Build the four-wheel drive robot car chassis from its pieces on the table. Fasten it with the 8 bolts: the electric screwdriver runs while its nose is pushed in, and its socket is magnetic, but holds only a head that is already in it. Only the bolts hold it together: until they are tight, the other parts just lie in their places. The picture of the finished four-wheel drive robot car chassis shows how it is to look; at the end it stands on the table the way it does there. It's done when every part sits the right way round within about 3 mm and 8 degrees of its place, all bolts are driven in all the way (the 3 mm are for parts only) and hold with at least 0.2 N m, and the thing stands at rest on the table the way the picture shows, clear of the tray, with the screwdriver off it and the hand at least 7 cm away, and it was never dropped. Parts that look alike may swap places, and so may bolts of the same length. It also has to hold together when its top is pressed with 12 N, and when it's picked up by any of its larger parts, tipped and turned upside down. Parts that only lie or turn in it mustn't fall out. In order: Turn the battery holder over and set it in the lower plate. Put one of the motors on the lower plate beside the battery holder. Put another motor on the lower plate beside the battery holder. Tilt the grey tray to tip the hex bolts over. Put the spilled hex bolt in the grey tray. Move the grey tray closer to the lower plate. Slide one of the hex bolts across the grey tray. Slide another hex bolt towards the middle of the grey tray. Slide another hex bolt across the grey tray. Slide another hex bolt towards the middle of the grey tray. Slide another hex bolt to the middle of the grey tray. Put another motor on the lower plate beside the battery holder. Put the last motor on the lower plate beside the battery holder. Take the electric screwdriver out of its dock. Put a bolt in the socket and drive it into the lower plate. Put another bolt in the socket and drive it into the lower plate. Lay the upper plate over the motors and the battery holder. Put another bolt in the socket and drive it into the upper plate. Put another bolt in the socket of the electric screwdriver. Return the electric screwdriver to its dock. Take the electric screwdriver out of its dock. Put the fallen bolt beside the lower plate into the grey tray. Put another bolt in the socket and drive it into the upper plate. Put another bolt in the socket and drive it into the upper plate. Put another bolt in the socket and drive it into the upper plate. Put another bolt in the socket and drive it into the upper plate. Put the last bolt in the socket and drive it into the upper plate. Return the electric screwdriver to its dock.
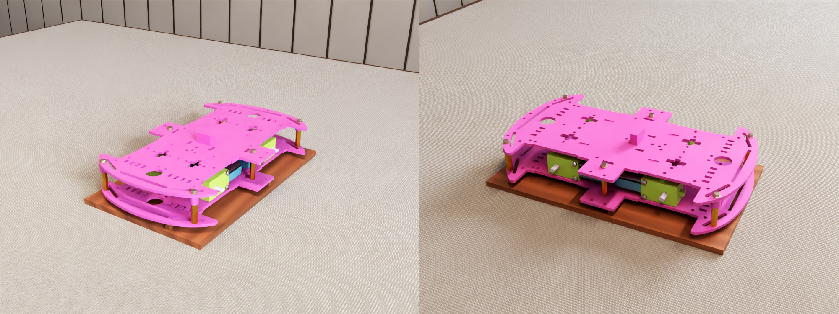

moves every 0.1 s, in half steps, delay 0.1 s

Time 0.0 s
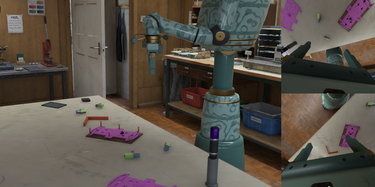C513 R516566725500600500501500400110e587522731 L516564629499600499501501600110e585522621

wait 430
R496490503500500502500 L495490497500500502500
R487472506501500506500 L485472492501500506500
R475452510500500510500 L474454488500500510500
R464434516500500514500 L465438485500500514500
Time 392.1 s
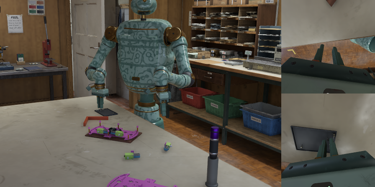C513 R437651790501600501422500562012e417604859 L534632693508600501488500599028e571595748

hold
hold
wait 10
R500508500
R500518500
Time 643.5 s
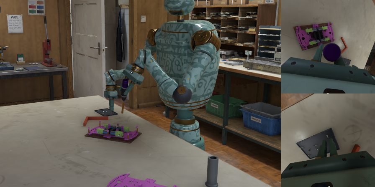C513 R458651776499600500539500408010e499593834 L480601687449586499438464570032e551593644

R502522498500496500500
R502516500
R502512502
R502508502
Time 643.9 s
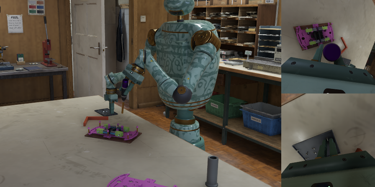C513 R458655776499600500540500408010e500594833 L480601687449586499438464570032e551593644

hold
hold
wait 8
R500498500500500498497
hold
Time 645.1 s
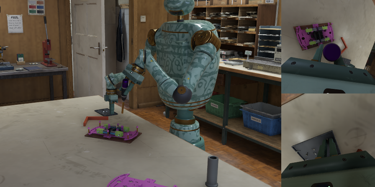C513 R458655776500600500540500408003e500594833 L480601687449586499438464570032e551593644

hold
hold
R502498500
R506498501
R507500503
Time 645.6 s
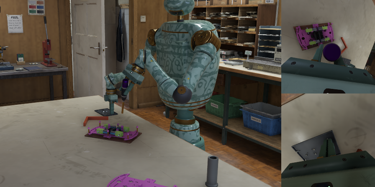C513 R458655776500600500540500408003e500594833 L480601687449586499438464570032e551593644

R505502503
hold
hold
R502500500500500500497
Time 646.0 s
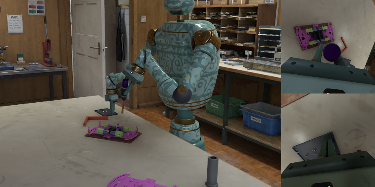C513 R459655776500600500540500408003e500594834 L480601687449586499438464570032e551593644

hold
hold
R502492500500500500507
R500480502
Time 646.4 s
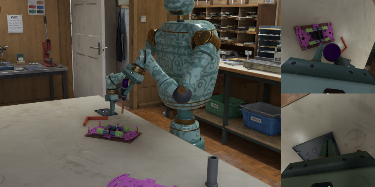C513 R459655776500600500540500408002e500594834 L480601687449586499438464570032e551593644

R498468502e495494507
R500464500
R500468500
R500474502
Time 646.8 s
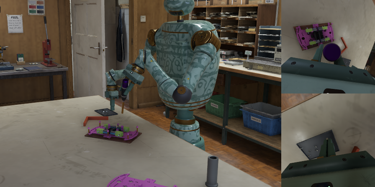C513 R459648776500600500540500408003e499592835 L480601687449586499438464570032e551593644

R500486502
hold
R502498500
hold
hold
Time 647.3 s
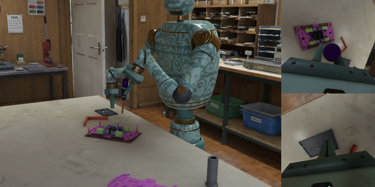C513 R459646776500600500540500408003e498591836 L480601687449586499438464570032e551593644

R500500500
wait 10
R500498500500500500490
R506498485497510494500 L500498500
R514500461492524485500
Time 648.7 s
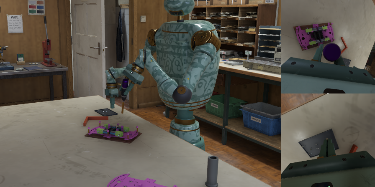C513 R459646775502600499537498407002e497591835 L480601687449586499438464570032e551593644

R521498440488536476500 L500498500502502500500
R524496430485544470500 L500498500
R525494425483548468500e492522461
R523490424481550467500
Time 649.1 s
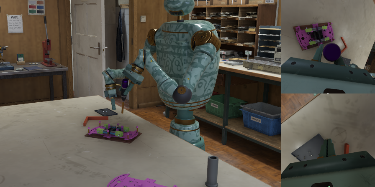C513 R464645760521597485504484401002e494595827 L480601687449586500439464571032e551593643

R521490424481548467500
R519492424483548468500e509522464
R519492424483548468500
R521492426483548468500
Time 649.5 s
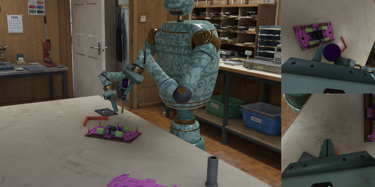C513 R468643743534586462463476410002e495600819 L480601687449586500439464570032e551593644

R521494424483550468500e533530467
R521496424483548468500
R520494422483548468500
R519494424483550468500
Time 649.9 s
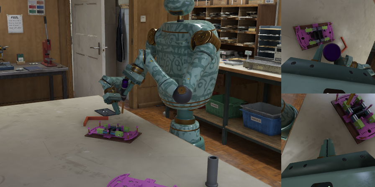C513 R473642725536571439427480434002e502606811 L480601687449586500439464570032e551593644

R516492423483550470500e560530458
R516492423483548470500
R514494433486544474500
R509496450489534479500
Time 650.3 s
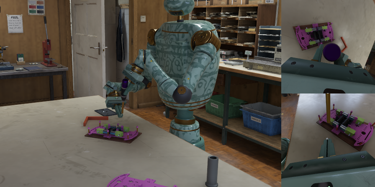C513 R476641710527556422408493463002e515612802 L480601687449586500439464570032e551593644

R504498471492520487500
hold
R502500500500502500500
hold
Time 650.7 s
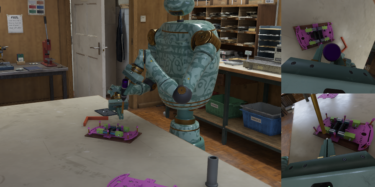C513 R477640705521550416403499475002e518613799 L480601687449586500439464570032e551593644

hold
R500498500
hold
hold
hold
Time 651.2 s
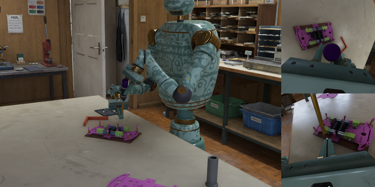C513 R477640705521551416403499475002e518613799 L480601687449586500439464570032e551593644

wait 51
L500500502
L498506502
L499512504
L499514504
L499512504
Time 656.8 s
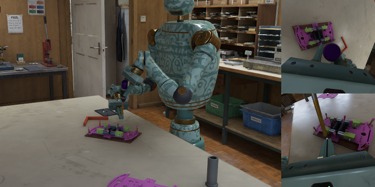C513 R477640705521551416403499475002e518613799 L479604688449586500439464570032e552594644

L498508502
L498506502
L500504502
L502502502
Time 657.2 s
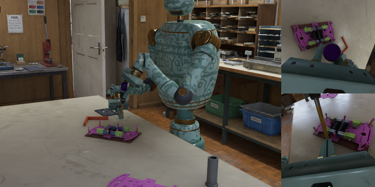C513 R477640705521551416403499475002e518613799 L479606688449586500439464570032e553595645

L500500500
hold
L500500500
L504500499
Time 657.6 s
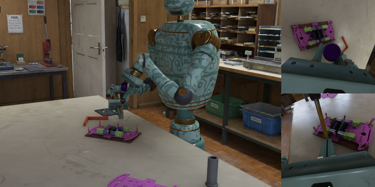C513 R476640705521551416403499475002e518613799 L478606688450586501439464570032e553595645

L504500501
hold
L501500504
hold
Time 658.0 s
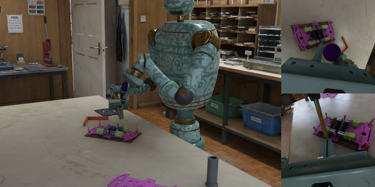C513 R477641705521551417403499475002e518613799 L479606688449586500439464570032e553595645

L498500502500500500500
hold
L500502500
R502496500498500500500 L500504502
